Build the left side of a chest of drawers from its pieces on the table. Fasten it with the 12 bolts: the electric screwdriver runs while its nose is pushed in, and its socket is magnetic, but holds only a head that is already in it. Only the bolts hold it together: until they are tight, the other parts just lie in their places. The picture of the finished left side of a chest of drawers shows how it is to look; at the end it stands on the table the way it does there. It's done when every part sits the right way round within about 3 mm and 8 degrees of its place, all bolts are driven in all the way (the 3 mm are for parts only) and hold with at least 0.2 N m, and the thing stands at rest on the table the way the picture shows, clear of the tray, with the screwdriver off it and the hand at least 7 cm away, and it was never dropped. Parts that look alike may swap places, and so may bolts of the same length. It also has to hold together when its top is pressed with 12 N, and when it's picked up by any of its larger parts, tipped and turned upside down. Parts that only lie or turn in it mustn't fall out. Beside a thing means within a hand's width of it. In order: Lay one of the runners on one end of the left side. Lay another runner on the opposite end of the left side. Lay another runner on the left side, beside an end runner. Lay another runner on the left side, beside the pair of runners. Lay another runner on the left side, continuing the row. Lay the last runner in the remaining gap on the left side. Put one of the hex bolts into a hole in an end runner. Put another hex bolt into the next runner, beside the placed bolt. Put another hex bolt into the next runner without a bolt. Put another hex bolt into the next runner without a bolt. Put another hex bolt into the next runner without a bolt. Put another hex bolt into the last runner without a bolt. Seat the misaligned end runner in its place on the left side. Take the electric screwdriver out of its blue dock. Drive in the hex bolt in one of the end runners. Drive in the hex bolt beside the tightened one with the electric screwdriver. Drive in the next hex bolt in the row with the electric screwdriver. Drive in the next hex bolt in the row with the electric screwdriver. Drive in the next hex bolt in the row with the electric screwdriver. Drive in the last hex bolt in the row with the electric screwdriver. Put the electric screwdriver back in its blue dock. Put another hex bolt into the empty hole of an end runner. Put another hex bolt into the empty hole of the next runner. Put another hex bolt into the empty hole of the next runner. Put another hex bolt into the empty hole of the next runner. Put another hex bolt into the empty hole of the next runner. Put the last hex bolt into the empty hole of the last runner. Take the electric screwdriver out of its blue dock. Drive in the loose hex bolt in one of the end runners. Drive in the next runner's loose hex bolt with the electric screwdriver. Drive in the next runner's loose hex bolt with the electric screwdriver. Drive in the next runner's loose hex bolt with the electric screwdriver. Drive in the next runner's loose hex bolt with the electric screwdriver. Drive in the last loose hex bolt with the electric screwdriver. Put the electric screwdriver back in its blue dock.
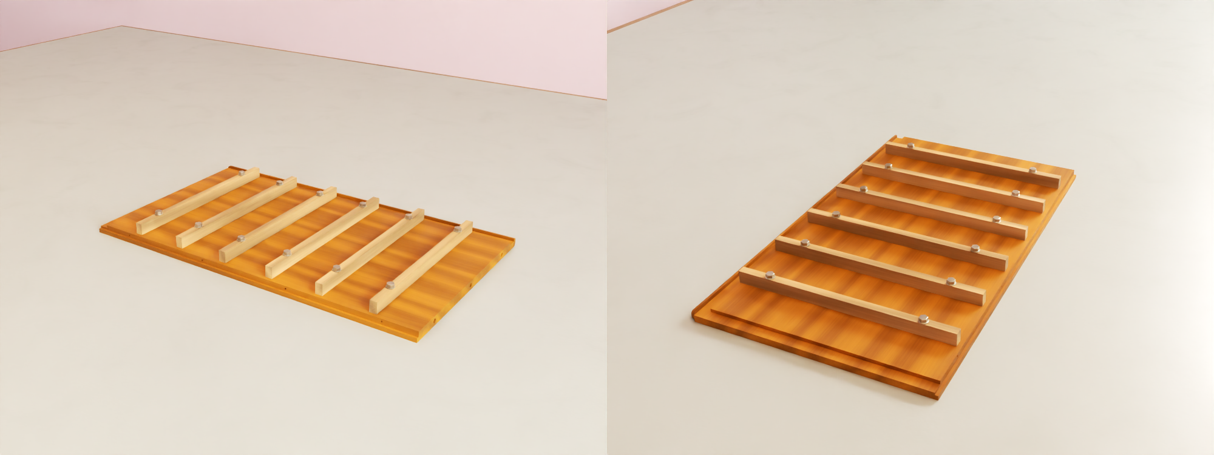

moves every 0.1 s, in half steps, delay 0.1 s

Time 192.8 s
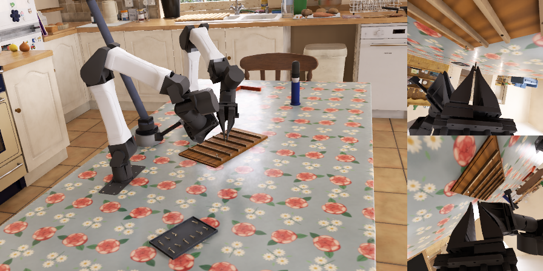C523 R486637562538572558472448581012 L507644579492568427600504493006

R530520495489534521500 L504526516507490491500
R533522496488536520500 L496536506505496496500
R536518499490538517500 L492532501
R537518501491538514500 L490530497502500499500
